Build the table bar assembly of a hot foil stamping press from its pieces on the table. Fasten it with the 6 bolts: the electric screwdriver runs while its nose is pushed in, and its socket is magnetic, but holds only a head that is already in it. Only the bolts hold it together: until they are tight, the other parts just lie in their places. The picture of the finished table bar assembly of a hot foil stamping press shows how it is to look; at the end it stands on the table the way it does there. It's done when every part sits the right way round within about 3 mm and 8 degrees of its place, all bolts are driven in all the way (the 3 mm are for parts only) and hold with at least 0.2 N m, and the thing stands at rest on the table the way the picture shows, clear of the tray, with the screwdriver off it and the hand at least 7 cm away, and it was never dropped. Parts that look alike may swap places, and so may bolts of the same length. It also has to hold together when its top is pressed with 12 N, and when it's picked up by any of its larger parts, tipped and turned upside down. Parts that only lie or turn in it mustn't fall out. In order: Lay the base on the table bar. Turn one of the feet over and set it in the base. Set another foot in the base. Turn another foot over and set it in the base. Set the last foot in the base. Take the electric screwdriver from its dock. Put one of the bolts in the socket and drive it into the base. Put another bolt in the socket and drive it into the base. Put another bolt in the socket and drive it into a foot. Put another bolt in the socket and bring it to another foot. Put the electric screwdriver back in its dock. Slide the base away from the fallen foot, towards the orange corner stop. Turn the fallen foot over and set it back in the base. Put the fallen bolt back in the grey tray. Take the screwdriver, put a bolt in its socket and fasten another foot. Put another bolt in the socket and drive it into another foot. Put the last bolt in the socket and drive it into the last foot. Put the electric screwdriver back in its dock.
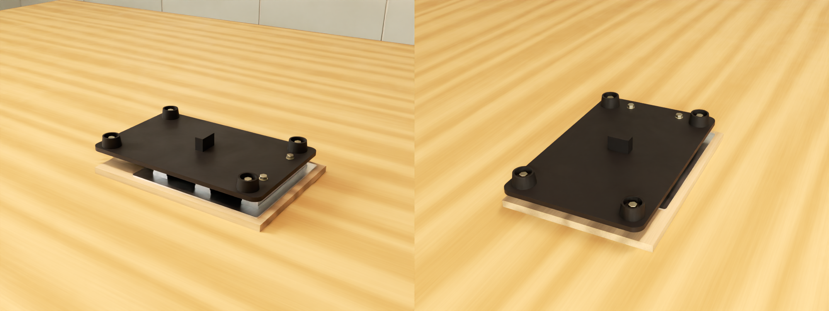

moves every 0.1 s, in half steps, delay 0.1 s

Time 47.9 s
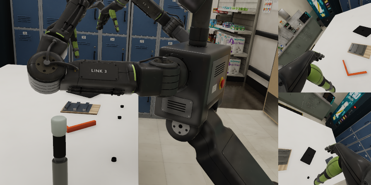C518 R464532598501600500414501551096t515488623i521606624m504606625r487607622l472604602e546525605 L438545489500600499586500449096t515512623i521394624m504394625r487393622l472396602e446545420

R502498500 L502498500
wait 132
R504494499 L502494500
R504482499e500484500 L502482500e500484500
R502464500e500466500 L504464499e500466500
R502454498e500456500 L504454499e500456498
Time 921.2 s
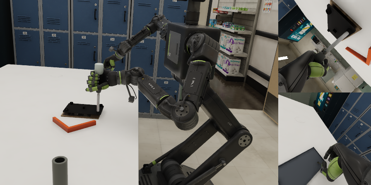C518 R455615702485598490429496570000t517536606i519559608m507544574r490540566l479539559e537528719 L452585522427506432566484427000t535436603i520463568m505464569r490469565l479471564e550594483

Lr499489486
Lm500491487
hold
Ll499488484
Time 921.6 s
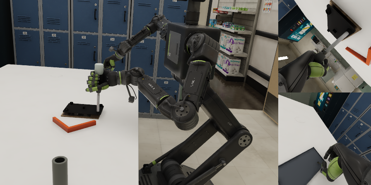C518 R455615702485598490429496570000t517536606i519559608m507544574r490540566l479539559e537528719 L452585522427506432566484427000t535436603i520463569m505464569r491469566l479471564e550594483

L499506496r500489485
Lm501491488
Li501493490
hold
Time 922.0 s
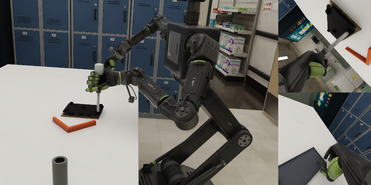C518 R455615702485598490429496570000t517536606i519559608m507544574r490540566l479539559e537528719 L452585522427506432566484427000t535436603i520463569m505464569r491469566l479471564e551595483

hold
L499506496
hold
hold
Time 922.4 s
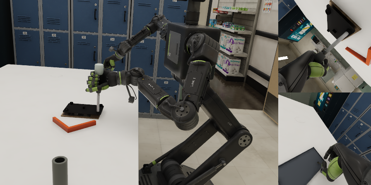C518 R455615702485598490429496570000t517536606i519559608m507544574r490540566l479539559e537528719 L452585522427505432566484427000t535436603i520463569m506464569r491469566l479471564e551595483

Lm500491488
Li500492490r499489485
L499506496
hold
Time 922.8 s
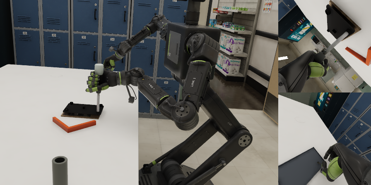C518 R455615702485598490429496570000t517536606i519559608m507544574r490540566l479539559e537528719 L452585522427506432566484427000t535436603i520463569m506464569r491469566l479471564e551595483

hold
Lm499491487
Li501493490
L499506496
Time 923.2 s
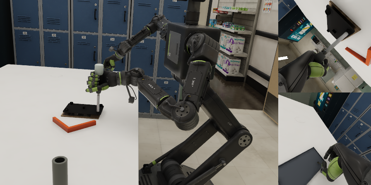C518 R455615702485598490429496570000t517536606i519559608m507544574r490540566l479539559e537528719 L452586522427506432566484427000t535436603i519463569m505464569r491469566l479471564e551595483

hold
hold
Lm500491487
hold
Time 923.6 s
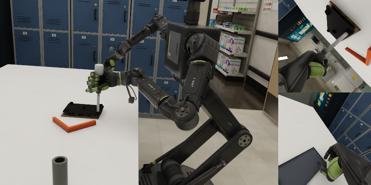C518 R455615702485598490429496570000t517536606i519559608m507544574r490540566l479539559e537528719 L452586522427506432566484427000t535436603i520463569m505464569r491469566l479471564e551595483

Li502493490
L499506496
hold
hold
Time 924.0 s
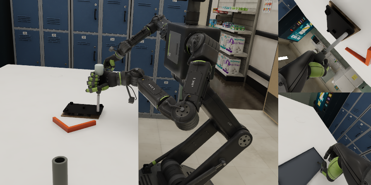C518 R455615702485598490429496570000t517536606i519559608m507544574r490540566l479539559e537528719 L452586522427506432566484427000t535436603i520463569m505464569r491469566l479471564e551595483

Lm501491487
hold
hold
L500506498
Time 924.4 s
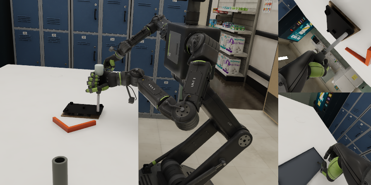C518 R455615702485598490429496570000t517536606i519559608m507544574r490540566l479539559e537528719 L452586522427506432566484427000t535436603i520463569m506464569r491469566l479471564e551595483

Li501493490
hold
Lm500491488
L499506496
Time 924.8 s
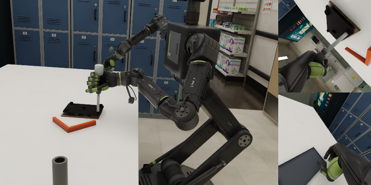C518 R455615702485598490429496570000t517536606i519559608m507544574r490540566l479539559e537528719 L452586522427505432567484427000t535436603i520463569m506464569r491469565l479471564e551595483

hold
hold
Lr498489485
Lm499491488
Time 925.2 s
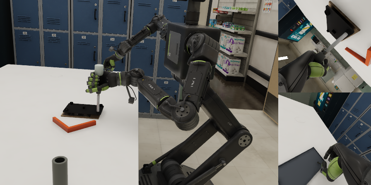C518 R455615702485598490429496570000t517536606i519559608m507544574r490540566l479539559e537528719 L452586522427505432566484427000t535436603i520463569m506464569r491469565l479471564e551595483

Li500493490
hold
Le546574578
hold
